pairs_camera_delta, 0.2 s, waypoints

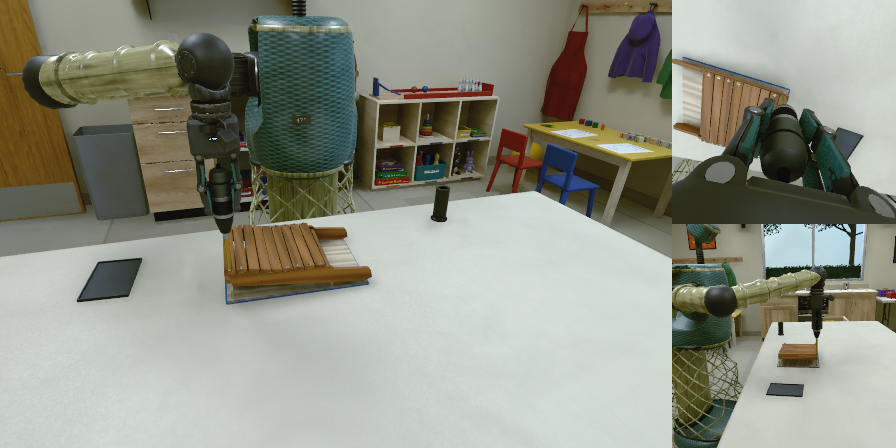R -207 -45 739, -1 90 44, -97 10 -24, 35. Base. Camera 517, 2 -89 -45

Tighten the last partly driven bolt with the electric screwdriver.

position x=-1 y=+1 z=-2 rotation rx=+0.5 ry=-0.1 rz=+0.3 grip=-10
